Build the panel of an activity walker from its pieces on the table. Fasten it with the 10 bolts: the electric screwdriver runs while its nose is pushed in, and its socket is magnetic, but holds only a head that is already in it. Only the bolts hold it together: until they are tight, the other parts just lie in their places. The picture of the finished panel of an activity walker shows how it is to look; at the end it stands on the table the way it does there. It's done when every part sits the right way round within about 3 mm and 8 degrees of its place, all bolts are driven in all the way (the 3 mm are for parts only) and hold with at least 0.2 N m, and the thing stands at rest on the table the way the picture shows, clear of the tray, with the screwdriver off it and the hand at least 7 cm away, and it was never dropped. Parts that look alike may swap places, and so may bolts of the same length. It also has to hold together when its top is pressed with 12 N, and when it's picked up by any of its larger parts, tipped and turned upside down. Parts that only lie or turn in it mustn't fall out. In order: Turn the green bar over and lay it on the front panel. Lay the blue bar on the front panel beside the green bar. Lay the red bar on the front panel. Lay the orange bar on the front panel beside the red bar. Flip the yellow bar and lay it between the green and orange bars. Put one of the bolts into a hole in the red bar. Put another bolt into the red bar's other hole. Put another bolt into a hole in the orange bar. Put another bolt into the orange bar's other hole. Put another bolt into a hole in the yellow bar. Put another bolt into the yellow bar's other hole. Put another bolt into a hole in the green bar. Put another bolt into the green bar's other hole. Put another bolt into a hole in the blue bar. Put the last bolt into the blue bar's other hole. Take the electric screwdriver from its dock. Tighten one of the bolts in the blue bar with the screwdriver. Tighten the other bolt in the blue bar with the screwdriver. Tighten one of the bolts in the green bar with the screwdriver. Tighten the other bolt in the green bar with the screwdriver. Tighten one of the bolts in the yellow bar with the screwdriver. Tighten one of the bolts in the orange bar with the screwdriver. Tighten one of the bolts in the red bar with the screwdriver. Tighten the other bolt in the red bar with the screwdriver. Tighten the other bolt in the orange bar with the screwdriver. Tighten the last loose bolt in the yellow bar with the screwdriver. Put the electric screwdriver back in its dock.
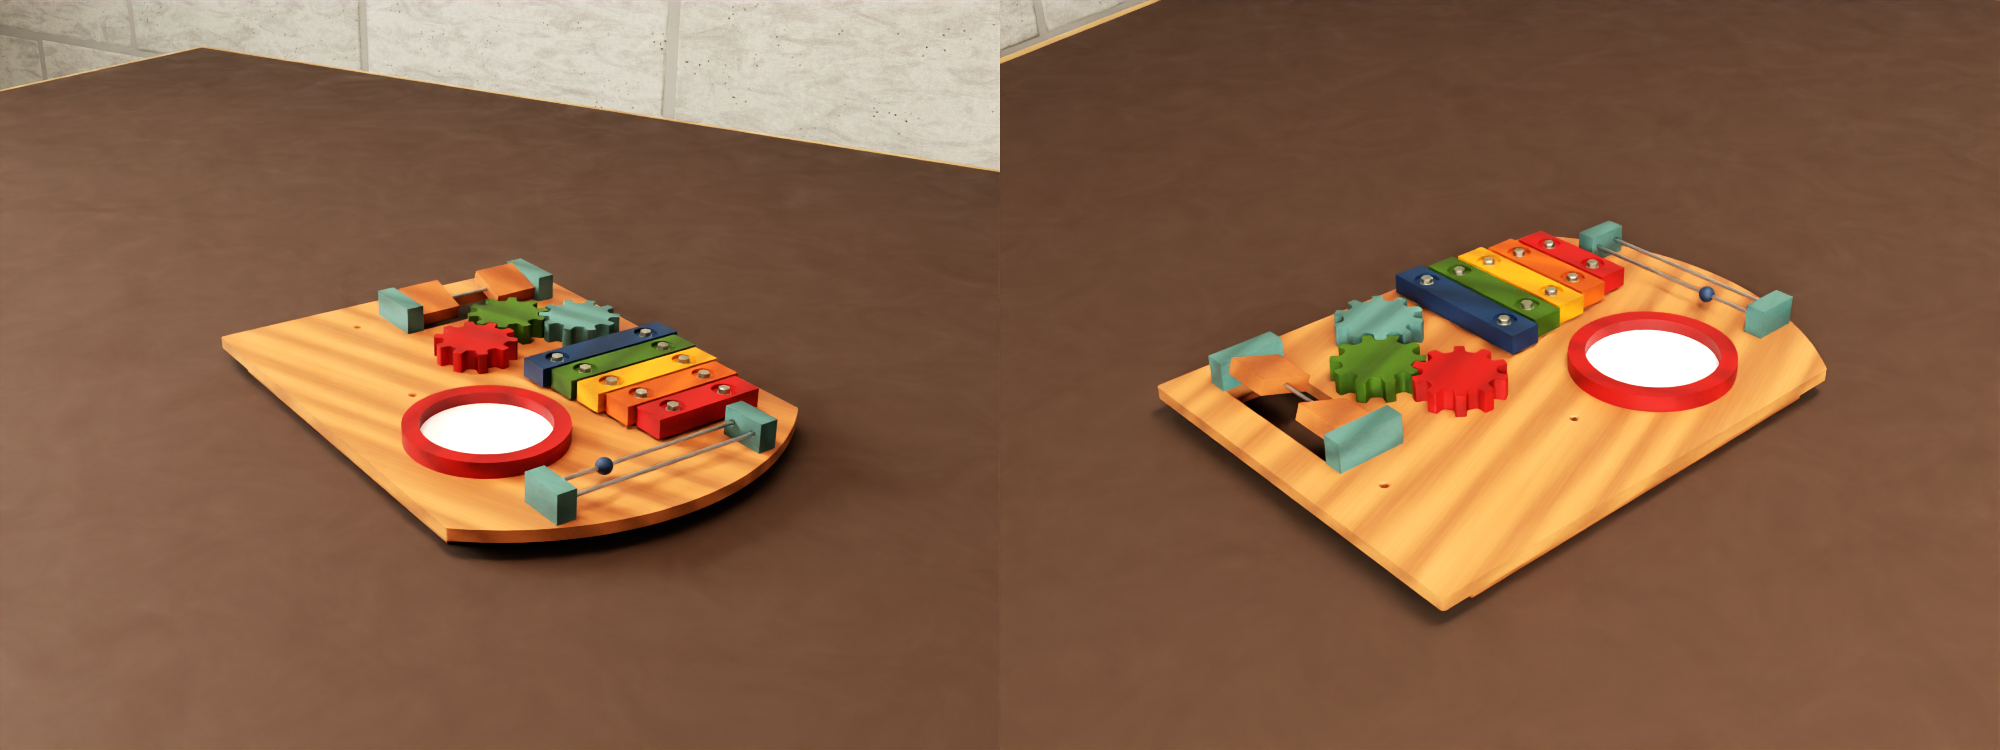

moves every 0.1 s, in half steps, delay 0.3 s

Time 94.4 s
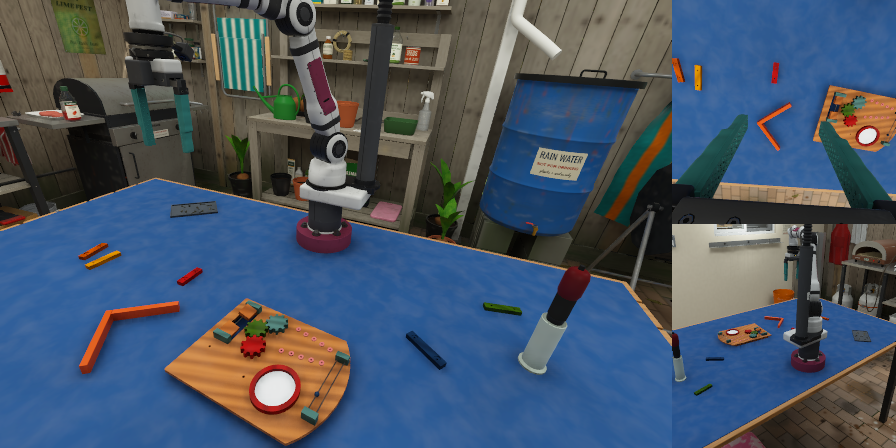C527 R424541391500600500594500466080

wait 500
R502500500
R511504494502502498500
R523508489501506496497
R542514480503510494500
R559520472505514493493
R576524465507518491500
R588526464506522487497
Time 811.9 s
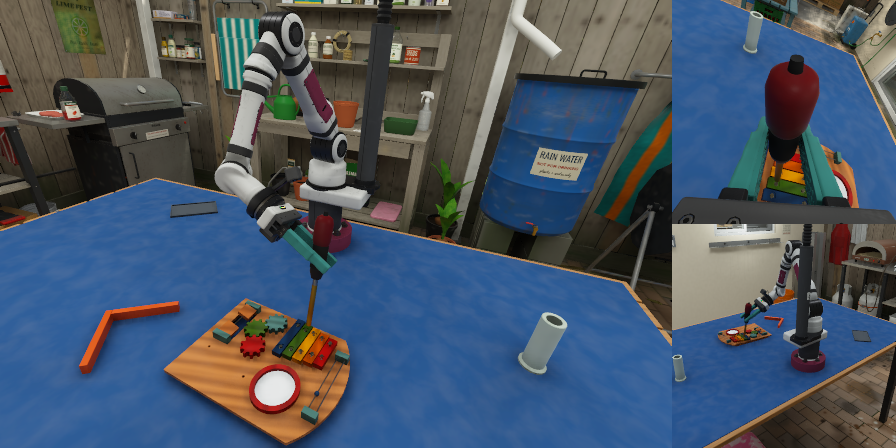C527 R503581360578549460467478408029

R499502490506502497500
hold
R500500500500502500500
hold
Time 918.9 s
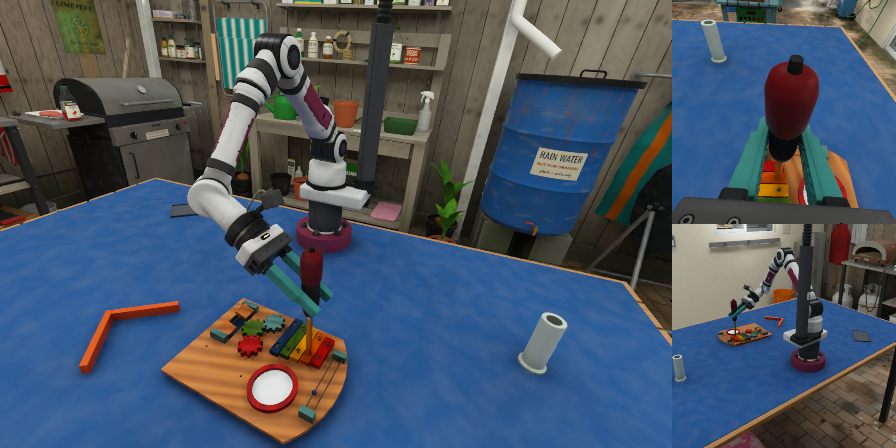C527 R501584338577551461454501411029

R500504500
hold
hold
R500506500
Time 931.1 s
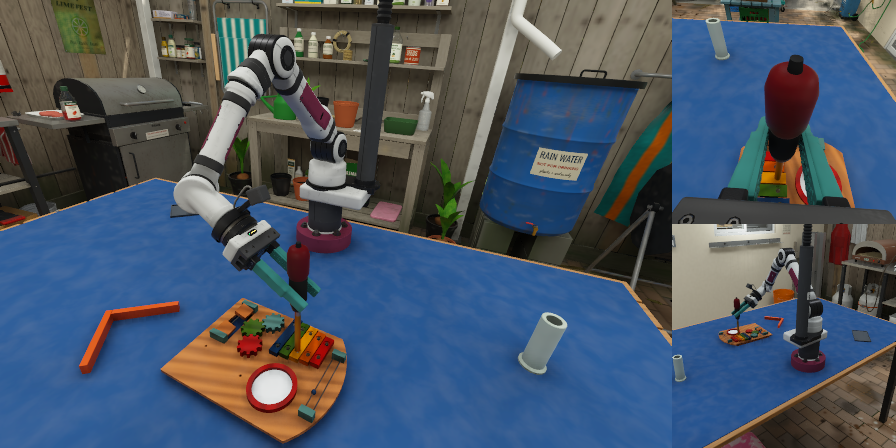C527 R496583340577551462456501410029

hold
R500506500
hold
hold
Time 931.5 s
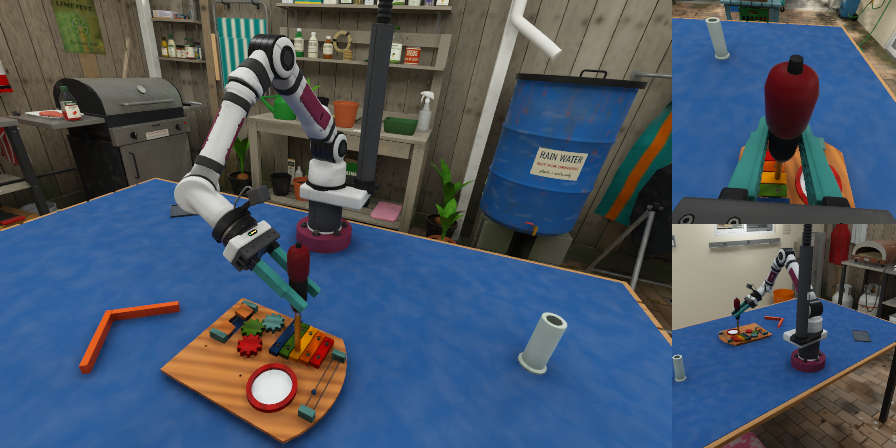C527 R496583340577551462456501410029

hold
hold
R500506500
hold
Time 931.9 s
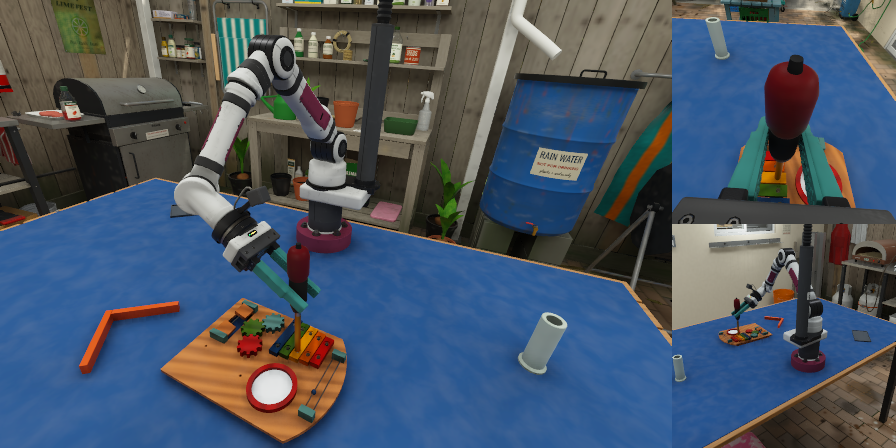C527 R496583340577551462456501410029

hold
hold
R500506502
hold
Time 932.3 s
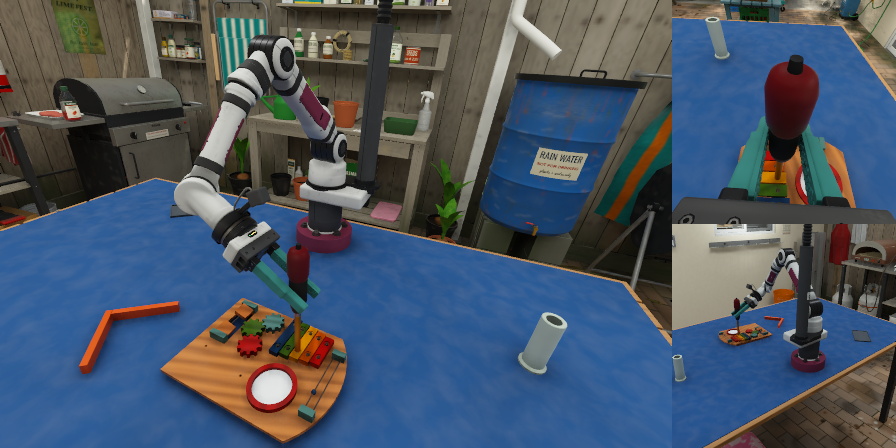C527 R496584340577551462456501410029

hold
hold
hold
R500506500
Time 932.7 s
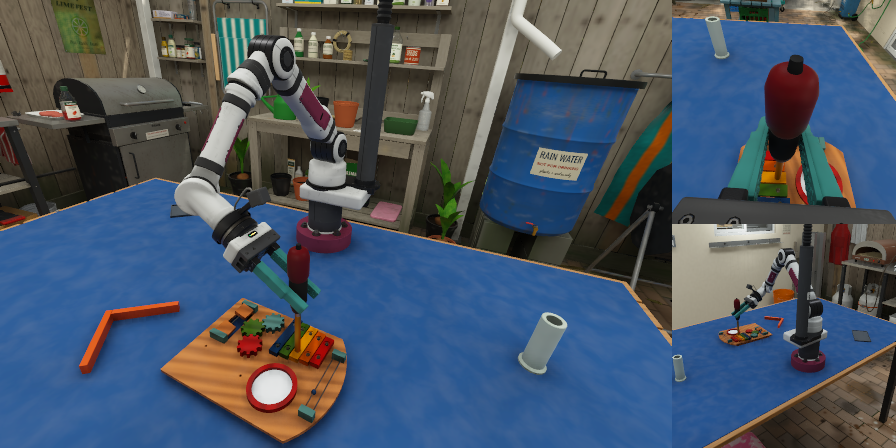C527 R496584340577551462456501410029

hold
hold
hold
hold
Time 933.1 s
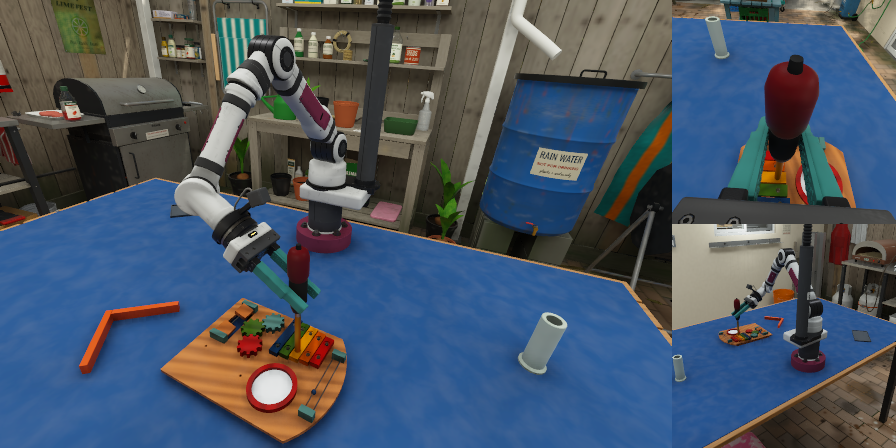C527 R496584340577551462456501410029

R500506500
hold
hold
R500506502
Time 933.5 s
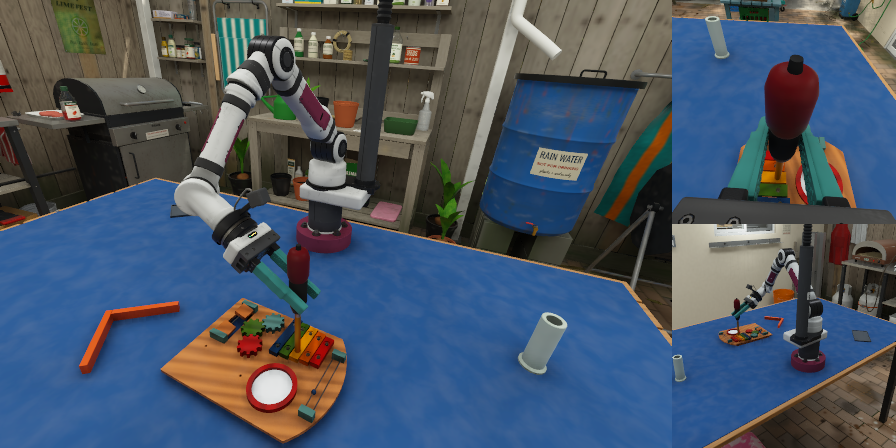C527 R496584340577551462456501410029

hold
hold
hold
R500506500
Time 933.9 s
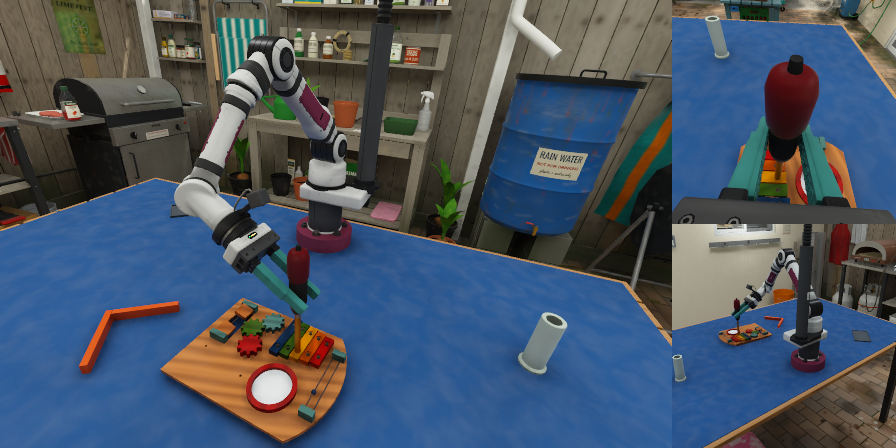C527 R496584340577551462456501410029

hold
hold
hold
hold
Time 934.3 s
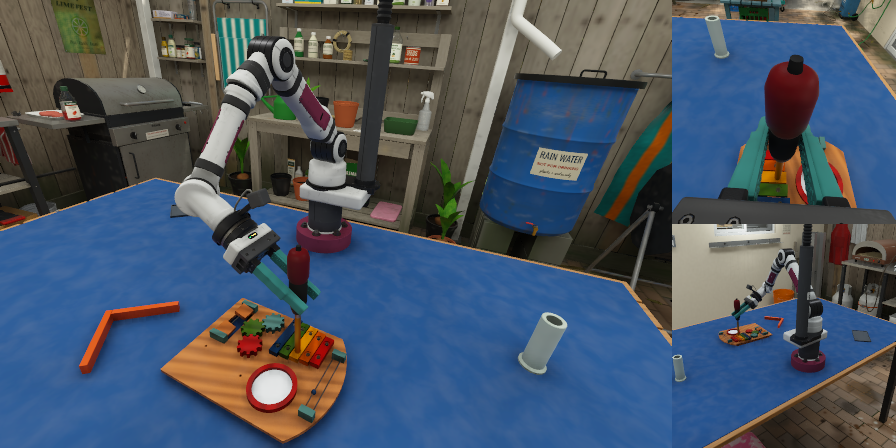C527 R496584340577551462456501410029

R500506500
hold
R500506502
hold
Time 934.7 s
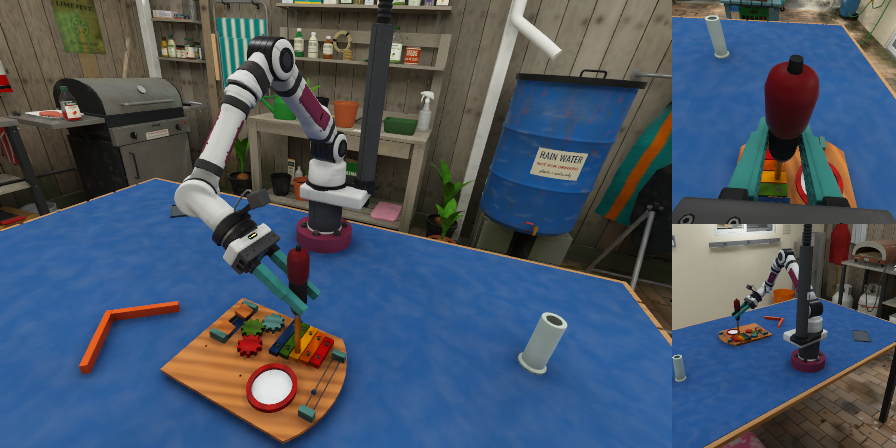C527 R496584340577551462456501410029

hold
R500506500
R500506500
hold
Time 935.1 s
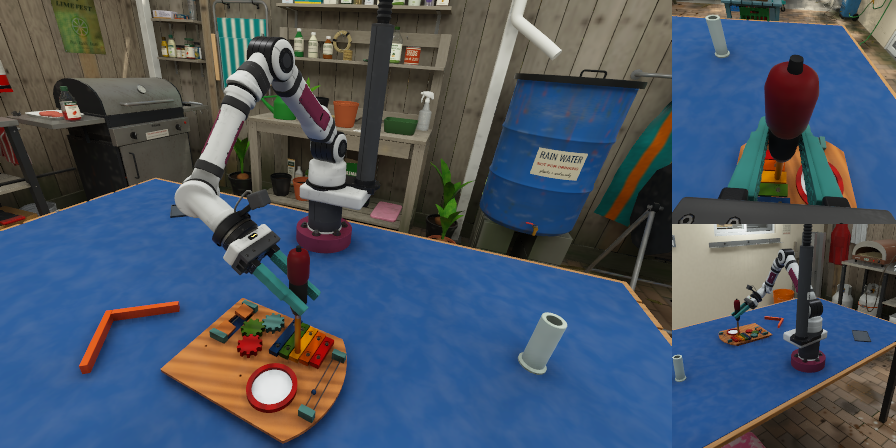C527 R496585340578551463456501410029

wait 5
R500508500
hold
R500504500
hold
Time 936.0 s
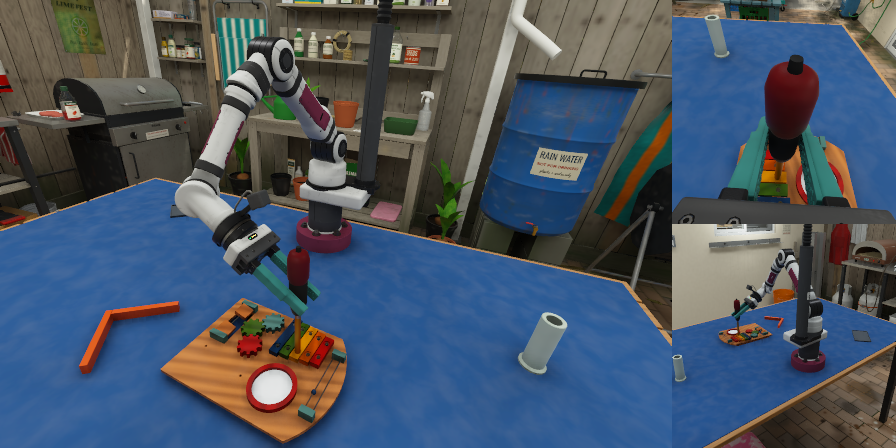C527 R496585340577551462456501410029

R500506502
hold
hold
R500506500
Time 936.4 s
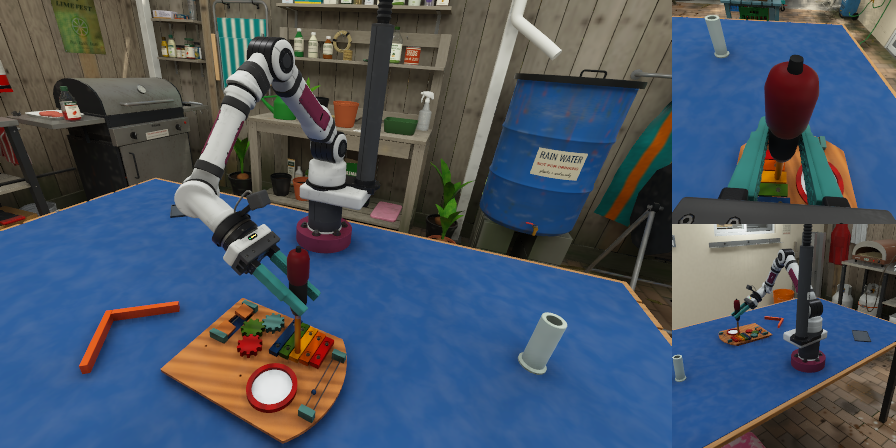C527 R496585340577551462456501410029

hold
hold
hold
hold
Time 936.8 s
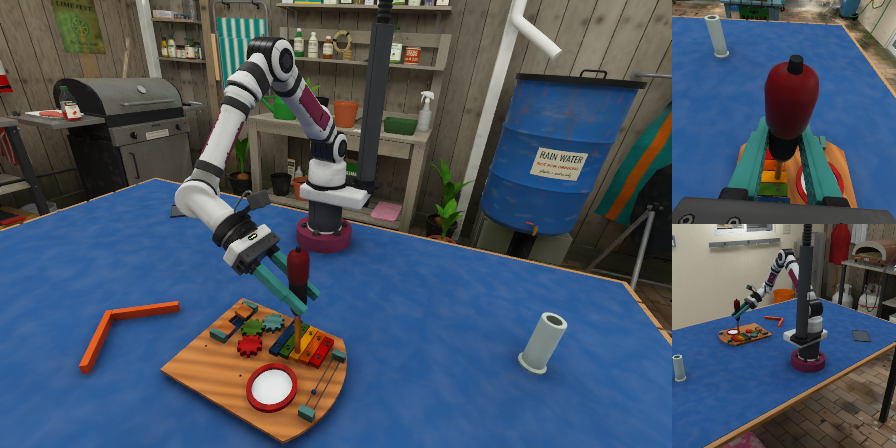C527 R496585340577551462456501410029

hold
R500508500
hold
R500506502
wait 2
R500506500
hold
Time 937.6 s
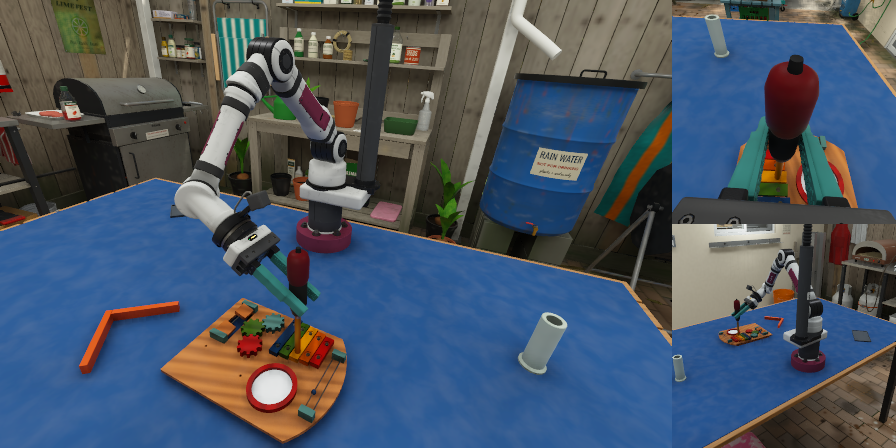C527 R496585340577551462456501410029

hold
hold
hold
hold
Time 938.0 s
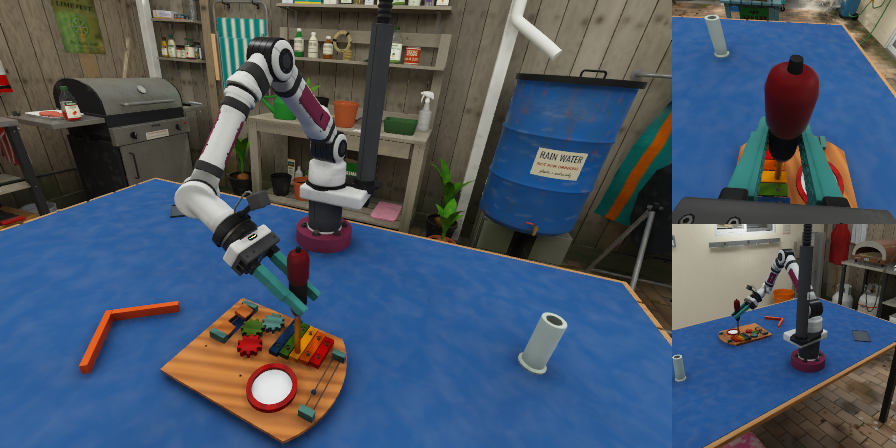C527 R496585340577551462456501410029

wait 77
R500504500
R500502502
R503500506496500503500
R504500512491500505500
R509500519485500508500
R512502527479498511500
R514504530476498513500
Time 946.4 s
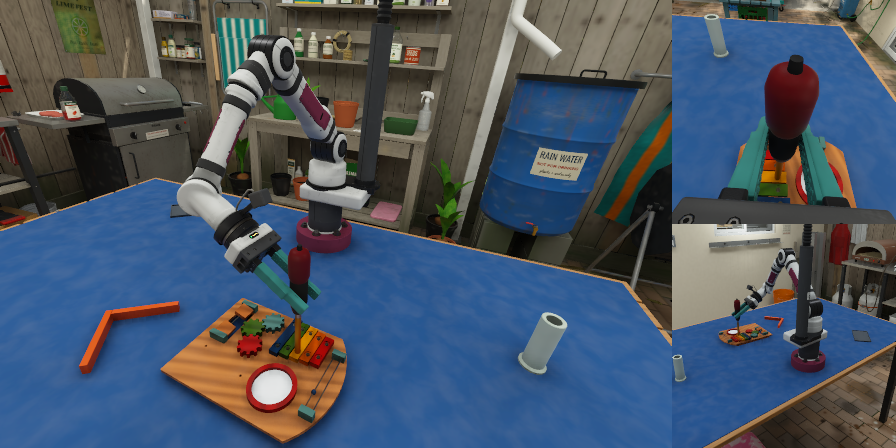C527 R496584340577551461455498411029

R516508532476498515500
R516510532478498515500
R514510532480496513500
R512508527487496508500
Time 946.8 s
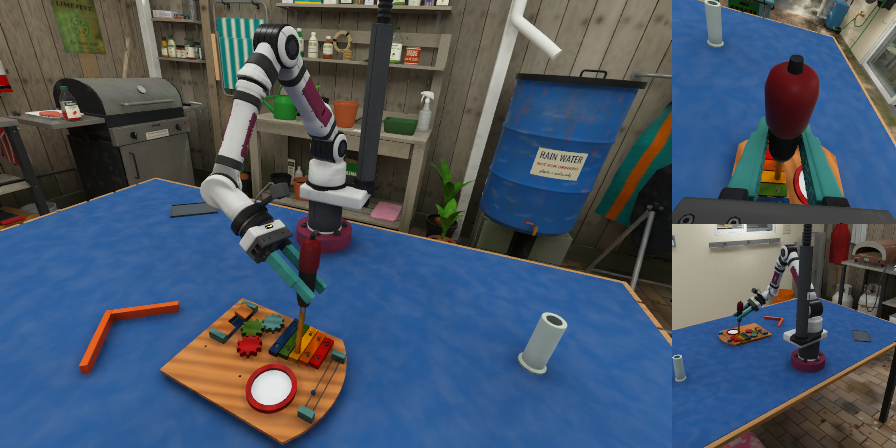C527 R499585346572549450455478413029

R507504519495498505500
R506498511498498502500
R503490506
R505472503500496502500
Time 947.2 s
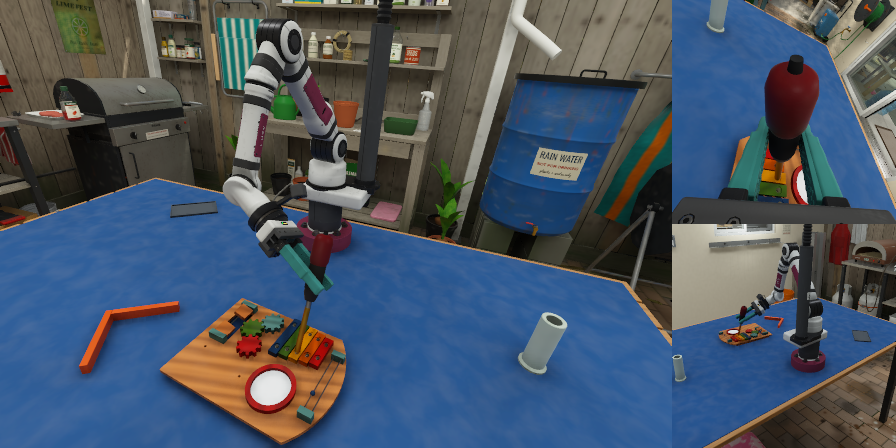C527 R501586351568546443459460418029

R506458501497492505500
R518458500490478514500
R532464500481462523500
R541474503476452530500
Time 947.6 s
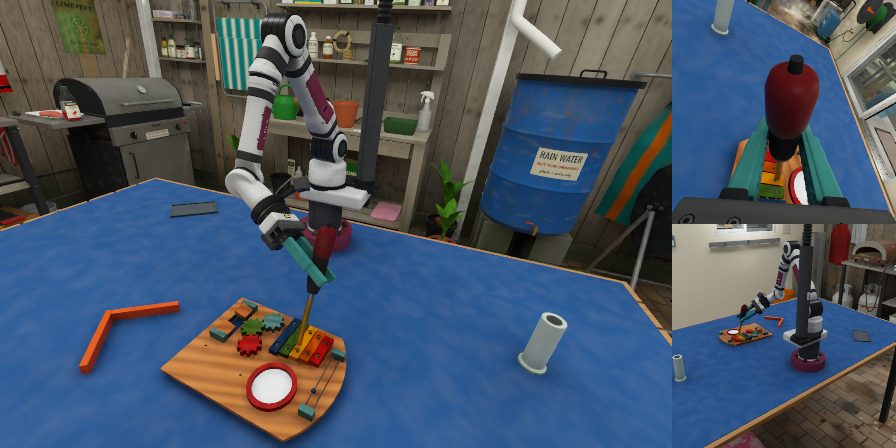C527 R502582353568547444462458418029

R543482504474450532500
R543486504474448534500
R543486502474446532500
R540484501474446532500
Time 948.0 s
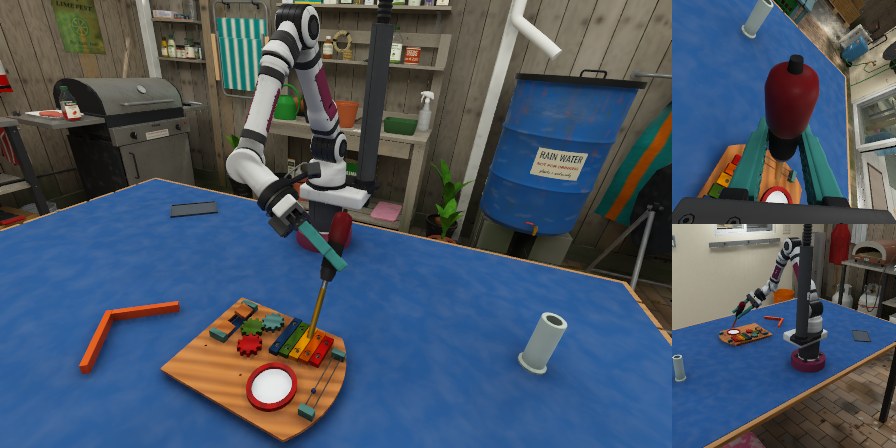C527 R509576353573554458495442419029

R538484501472448532500
R539486503472448530500
R539488503472446530500
R538490501472446530500
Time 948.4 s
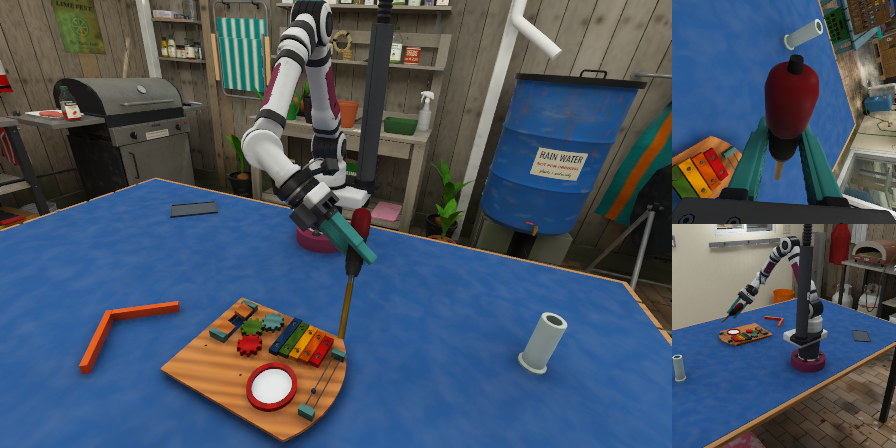C527 R519573353571566475541432439029

R538488499472446530500
R538486499474446528500
R538486499474446528500
R536488499472446528500
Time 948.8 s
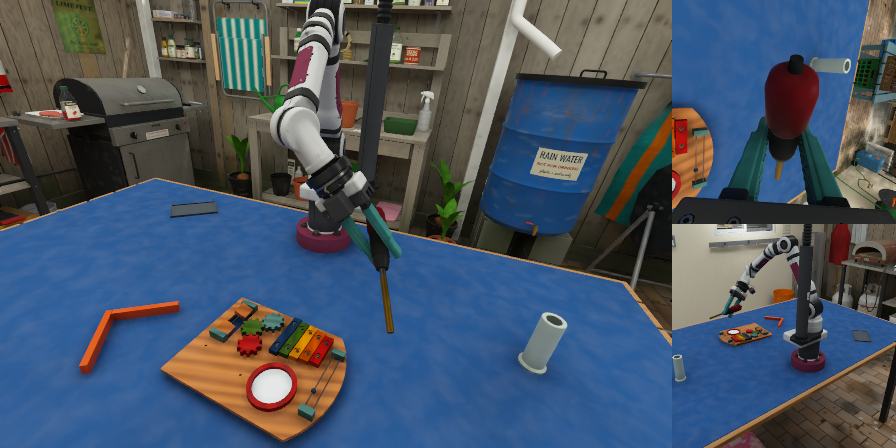C527 R528571354562578488575437478029

R536488499472446528500
R538486497472446528500
R540486495474446528500
R540488495473446526500
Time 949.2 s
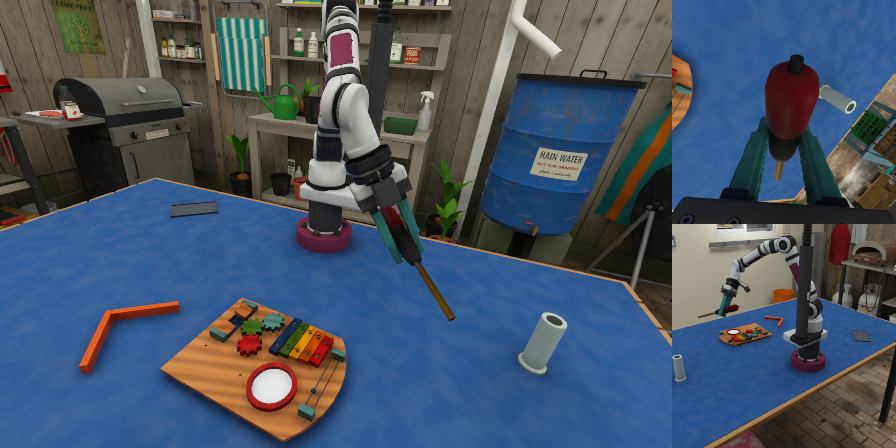C527 R536568354547588493587456524029

R540488495473446526500
R540488495472446528500
R542488494474446528500
R543488492474446528500
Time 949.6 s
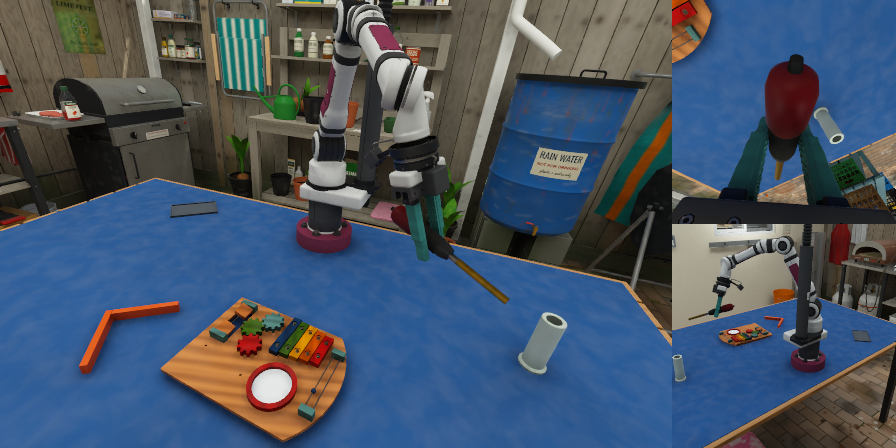C527 R544566353531595490574483565029

R543488492474444530500
R545488492474444530500
R545490492474446530500
R545492492474446532500
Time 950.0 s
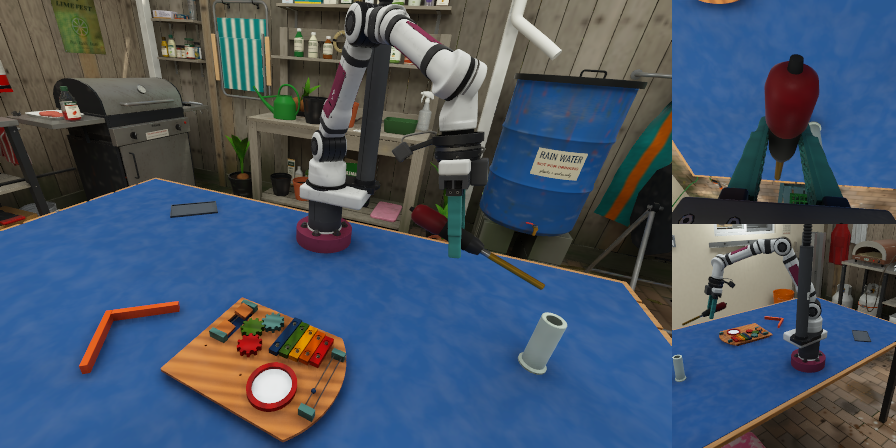C527 R554564351515597480542512590029

R547488490474446532500
R549488489474446532500
R551490491476448534500
R551488491474448534500
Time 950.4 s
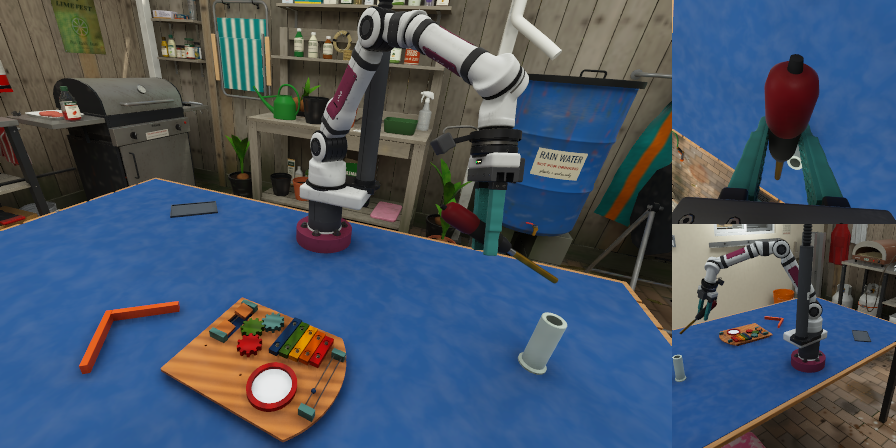C527 R563562349503594465496535594029

R549488489474448534500
R551488491475448536500
R555490490475450538500
R555490490475450538500
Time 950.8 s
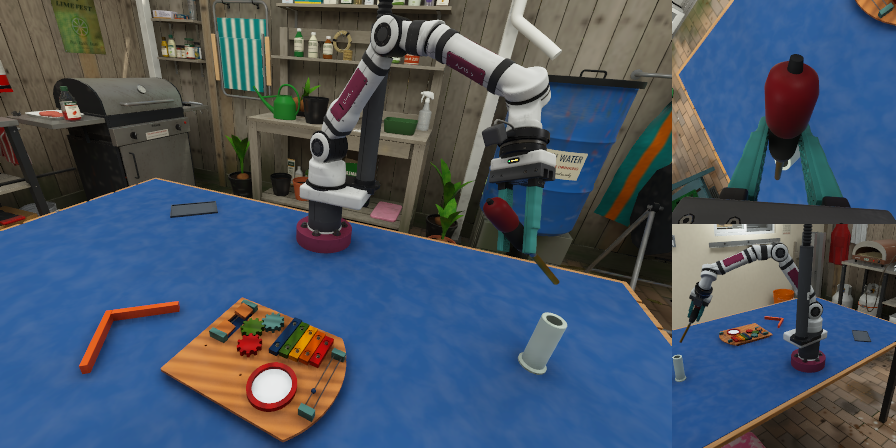C527 R574559347496585448451544575029

R555492490475452538500
R557492492473452538500
R557490492473452538500
R555494492473454538500
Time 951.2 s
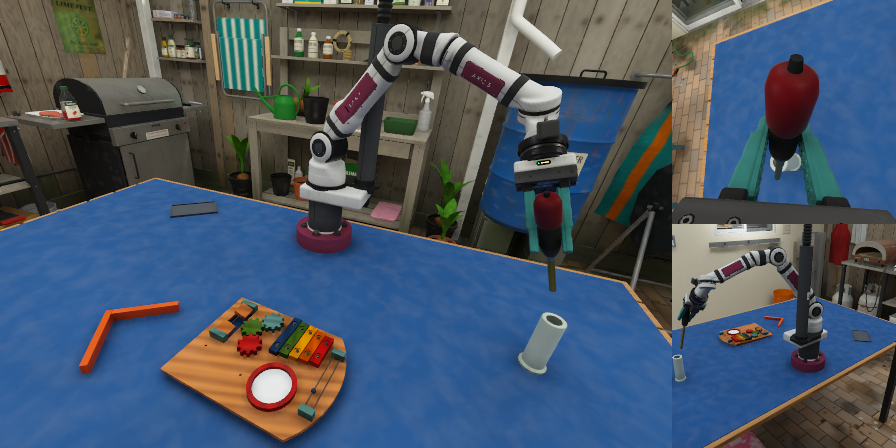C527 R586557345496573431416535541029

R552500493475460536500
R538518497481472527500
R522534497490484515500
R508544499497492506500
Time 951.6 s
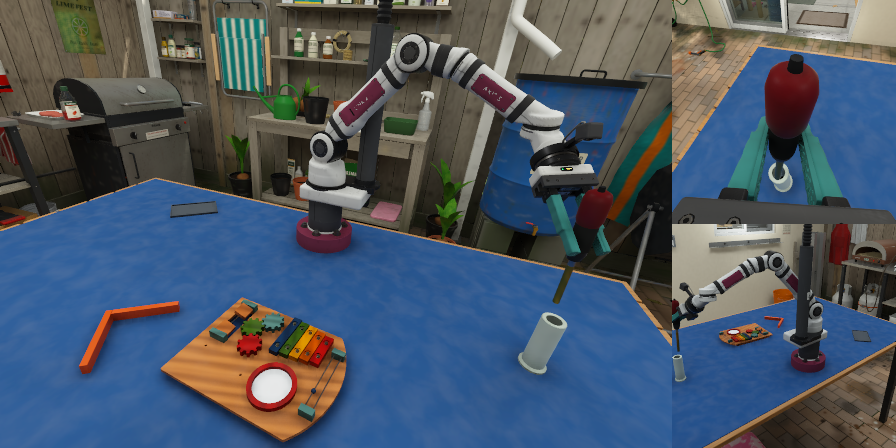C527 R599556343503557418401512504029

R502550500
R500556500500500500500
R500560500
R500564502
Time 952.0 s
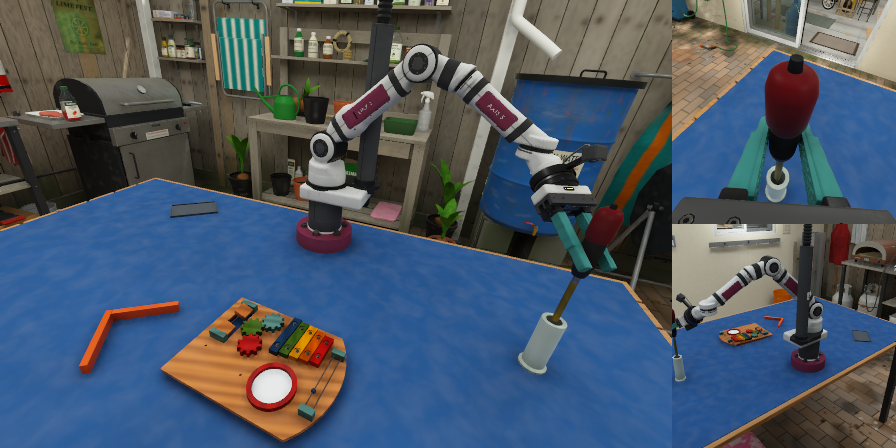C527 R603564342507552415400501492029

R498564502
R498556500
R498548500
R500534500
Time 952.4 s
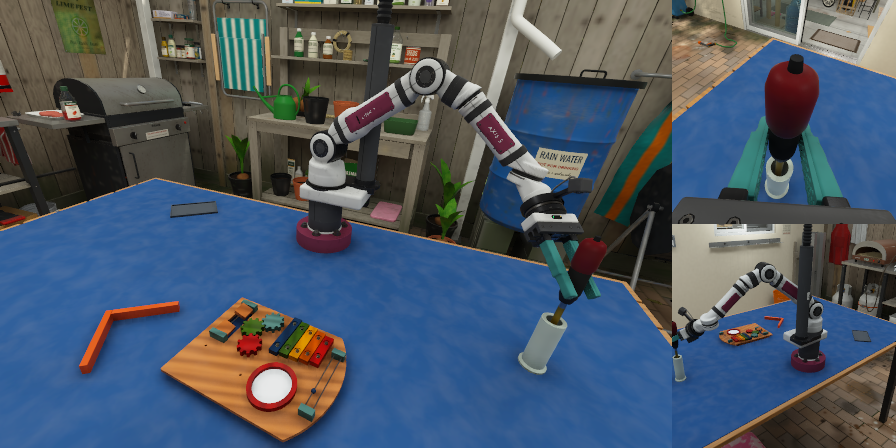C527 R603578343507552415400501493029

R500524500
R500516500
R500510500500500500523
hold
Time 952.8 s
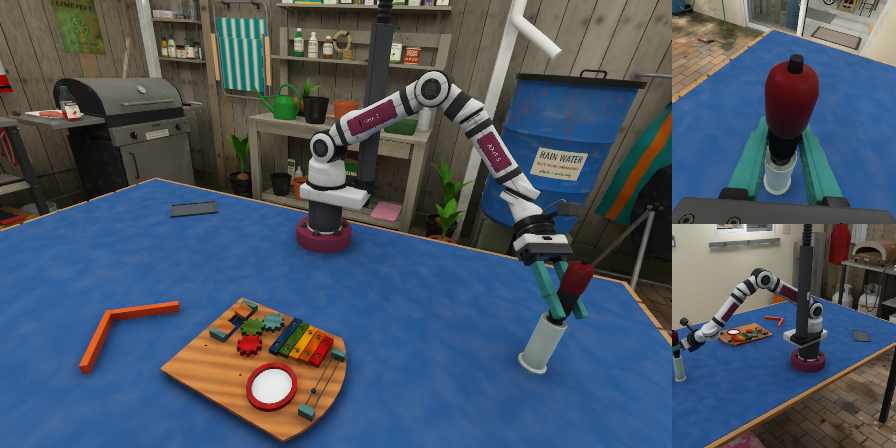C527 R603587342507552415400501493029

hold
hold
hold
hold
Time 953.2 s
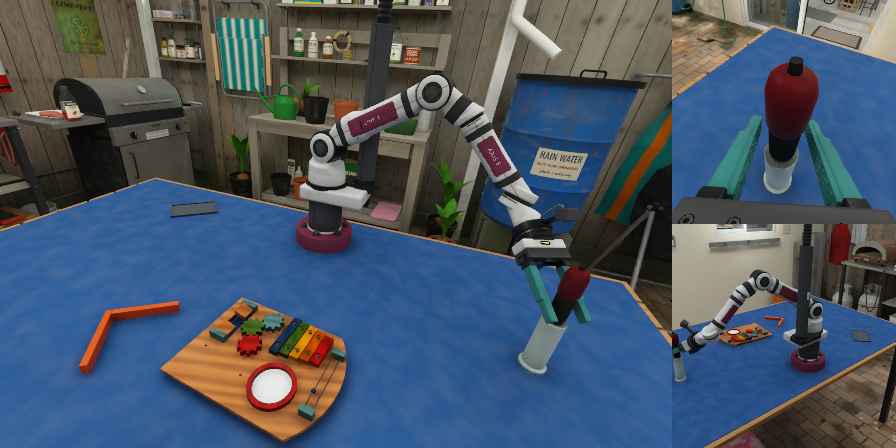C527 R603589342507552415400501493052

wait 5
R498500502
R499496506
R500490514
R497486525
R497480535
R496472547
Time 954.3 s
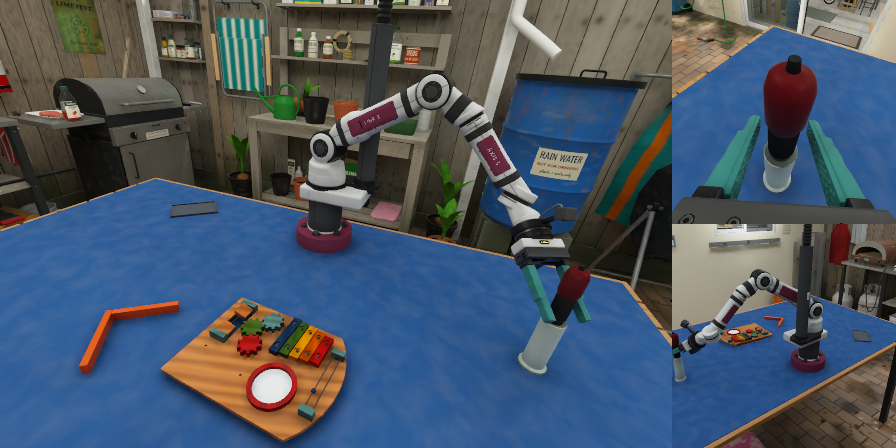C527 R603589343507552415400501493052

R495470553
R497472549
R495476539
R498482529
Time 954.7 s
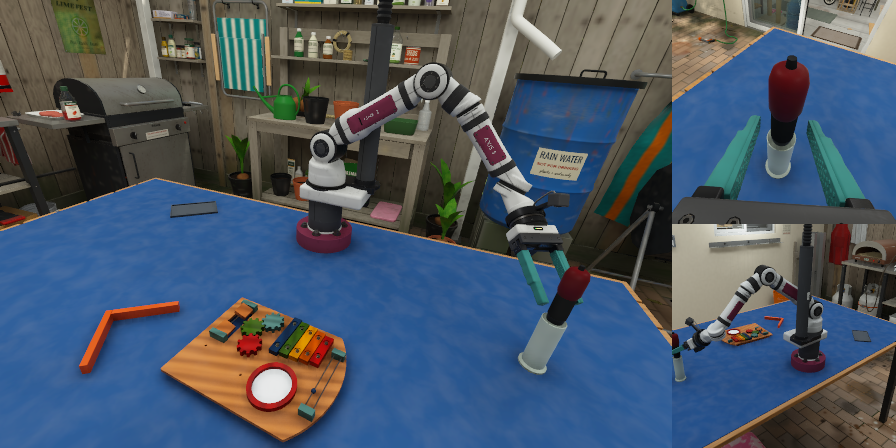C527 R602584351507551415400501492052

R498488518
R499496508
hold
hold
